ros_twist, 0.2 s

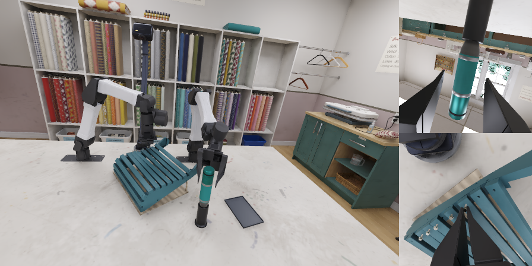R 116 43 114, -2 1 -100, -9 100 2, 6. L 464 290 145, 89 -35 -28, 36 93 -1, 62. Camera 990 135 556, -91 18 -37, 15 98 11

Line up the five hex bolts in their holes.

right_twist: {linear: {x: 0.000, y: 0.000, z: 0.000}, angular: {x: 0.00, y: 0.00, z: 0.00}}
right_gripper: {position: 0.000}
left_twist: {linear: {x: 0.000, y: 0.000, z: 0.000}, angular: {x: 0.00, y: 0.00, z: 0.00}}
left_gripper: {position: 0.062}
